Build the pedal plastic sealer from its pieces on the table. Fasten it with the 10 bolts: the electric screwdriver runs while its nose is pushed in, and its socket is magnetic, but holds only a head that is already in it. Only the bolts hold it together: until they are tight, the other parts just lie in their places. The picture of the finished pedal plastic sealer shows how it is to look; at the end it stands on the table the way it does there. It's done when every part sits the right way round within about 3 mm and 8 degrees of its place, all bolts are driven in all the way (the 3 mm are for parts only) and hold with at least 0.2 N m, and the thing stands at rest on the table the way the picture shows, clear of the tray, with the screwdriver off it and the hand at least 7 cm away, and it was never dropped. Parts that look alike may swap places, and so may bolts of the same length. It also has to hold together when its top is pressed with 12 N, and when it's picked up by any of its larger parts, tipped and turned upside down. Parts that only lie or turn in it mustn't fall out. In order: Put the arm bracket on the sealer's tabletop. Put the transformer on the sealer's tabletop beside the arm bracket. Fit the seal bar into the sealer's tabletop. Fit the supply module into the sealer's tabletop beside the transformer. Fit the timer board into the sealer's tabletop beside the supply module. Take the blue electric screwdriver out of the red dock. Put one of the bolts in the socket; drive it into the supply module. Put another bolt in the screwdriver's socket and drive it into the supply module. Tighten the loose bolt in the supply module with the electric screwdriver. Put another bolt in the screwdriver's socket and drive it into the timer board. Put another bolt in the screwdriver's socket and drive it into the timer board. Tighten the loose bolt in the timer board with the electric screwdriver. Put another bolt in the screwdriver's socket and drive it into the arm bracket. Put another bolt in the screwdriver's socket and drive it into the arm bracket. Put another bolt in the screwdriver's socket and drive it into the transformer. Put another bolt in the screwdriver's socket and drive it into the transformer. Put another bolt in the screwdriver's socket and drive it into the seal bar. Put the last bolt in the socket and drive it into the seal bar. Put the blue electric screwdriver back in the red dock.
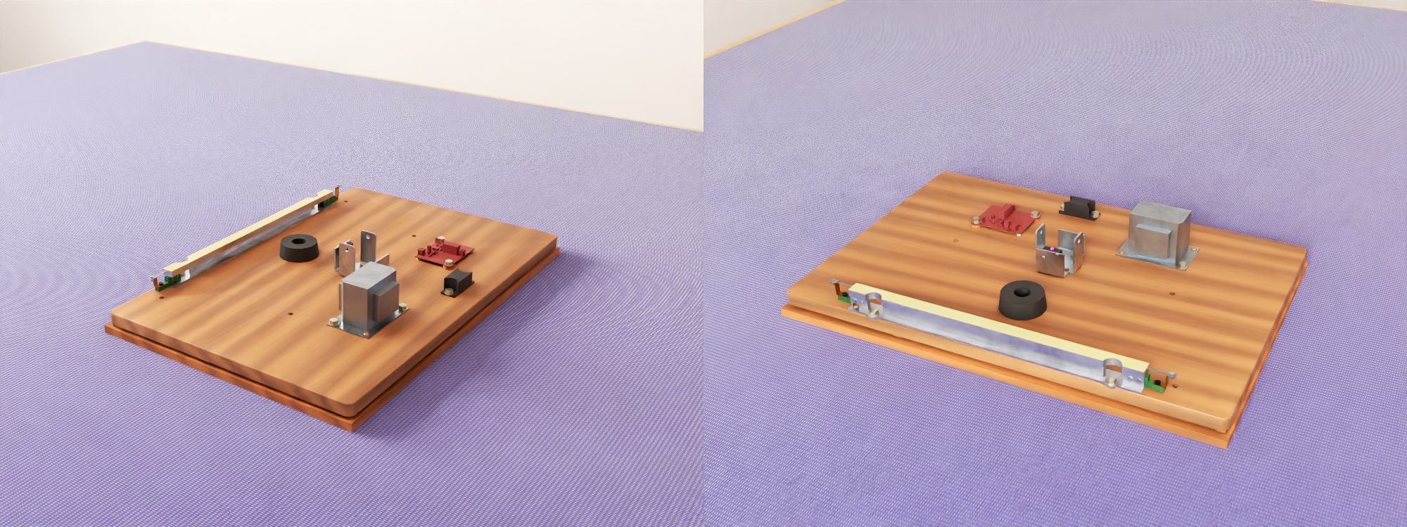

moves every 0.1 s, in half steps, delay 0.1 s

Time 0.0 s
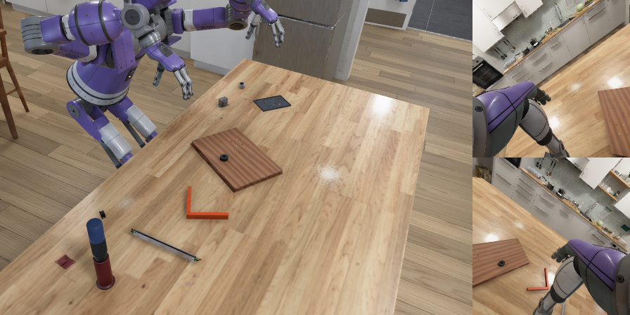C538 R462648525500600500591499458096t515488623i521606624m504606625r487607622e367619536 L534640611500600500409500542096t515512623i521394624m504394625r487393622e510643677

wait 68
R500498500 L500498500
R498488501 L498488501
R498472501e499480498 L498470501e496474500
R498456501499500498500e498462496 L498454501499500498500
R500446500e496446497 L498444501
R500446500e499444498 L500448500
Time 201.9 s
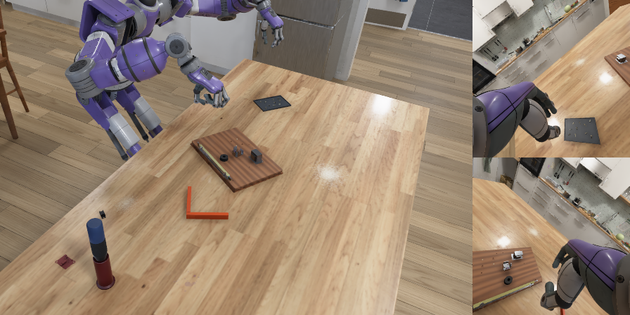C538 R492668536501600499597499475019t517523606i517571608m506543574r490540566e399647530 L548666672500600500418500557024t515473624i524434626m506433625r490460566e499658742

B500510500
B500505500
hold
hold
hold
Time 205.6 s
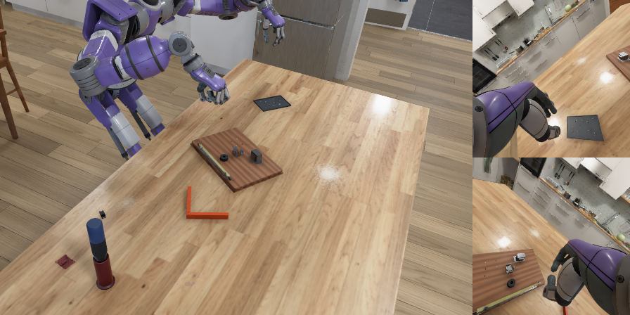C538 R493668538501600500597499475006t518532605i518562606m506543572r490540564e400647533 L549666675500600500418500557024t515473624i524434626m506433625r490460566e500658745

hold
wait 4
R501500497
R504496491499504498500
R511490478497512495500e509508500
R518484464495520489500e514516502
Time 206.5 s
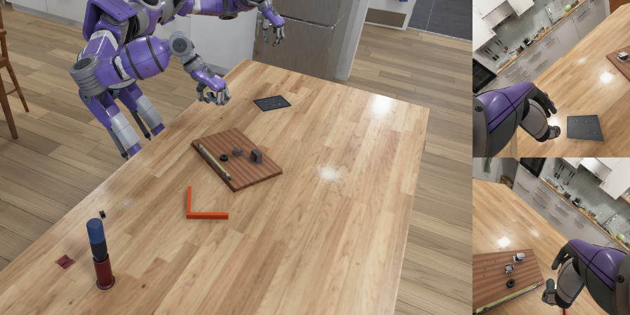C538 R493668537502600499596498473011t517529606i518566607m506543574r490540566e401647533 L549666675500600500418500557024t515473624i524434626m506433625r490460566e500658745

R521480449494528488500e518524504
R521474431494536483500e522528507
R515474416494546480500e524536508
R505480401498556479500e525544510
R492488387502564477500e525550514
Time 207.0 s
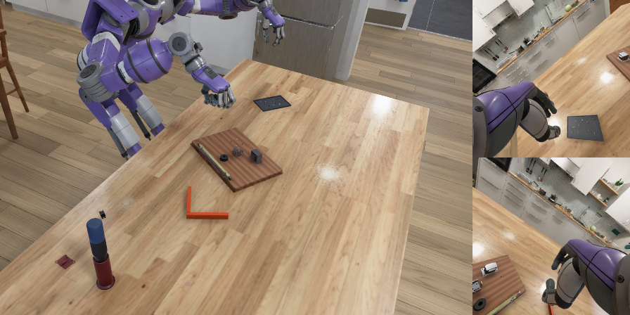C538 R498662520514599492582484445011t517529606i518566607m506543574r490540566e406656535 L549666675500600500418500557024t515473624i524434626m506433625r490460566e500658745

R470502376504572478500e523556518
R446524368508580480500e520564521
R419550368513588482500e515570526
R391576371515594486500e509572531
R367598389516596492500e502570535
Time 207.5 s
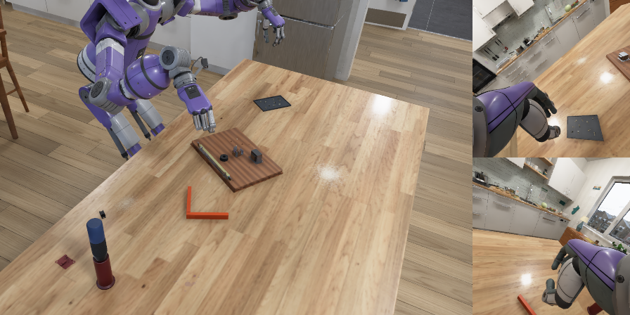C538 R485667487525596487524481405011t517529606i518566607m506543574r490540566e411672540 L549666675500600500418500557024t515473624i524434626m506433625r490460566e500658745

R346620410520594499500e499570537
R332632435521592505500e493566539
R328638462519588511500e490562541
R329634486517584516500e487556540
R340622508516574519500e485550537
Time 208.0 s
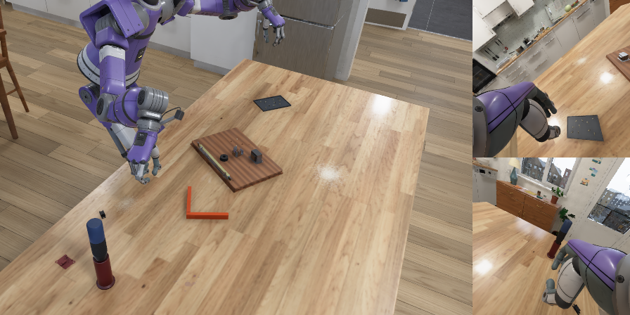C538 R444699470514598488448497415011t517529606i518566607m506543574r490540566e409688550 L549666675500600500418500557024t515473624i524434626m506433625r490460566e500658745

R358602521514562518500e485540532
R383582526511550517500
R413558524508536516500e490522521
R442538518506524512500
R474518511
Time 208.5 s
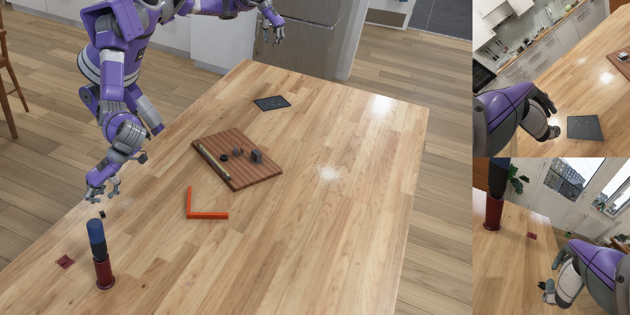C538 R413721475497600496416496446011t517529606i518566607m506543574r490540566e405696557 L549666675500600500418500557024t515473624i524434626m506433625r490460566e500658745

R493504504
hold
hold
hold
hold
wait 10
